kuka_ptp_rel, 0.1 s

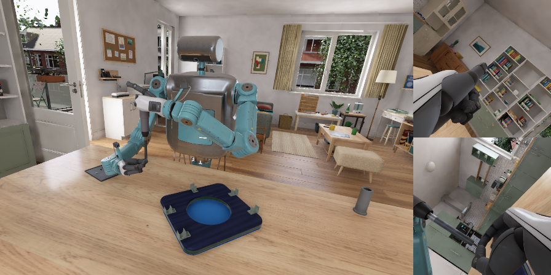R joints 27 12 -15 72 122 -63 -2, 503 -48 159, -33 90 27, 94 34 2, 0, tips 18 40 106, 19 51 107, 7 44 67. L joints 58 11 -39 94 104 -48 43, 463 -108 395, -59 -80 5, -81 59 -4, 0, tips 65 -95 80, 22 -33 64, 5 -30 62. Torso joints 269. Base. Camera 1108 356 497, -91 -27 -30, -31 95 7

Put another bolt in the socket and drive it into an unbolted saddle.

R: SET_index({index_x -0.7, index_y 0.7, index_z 1.0})
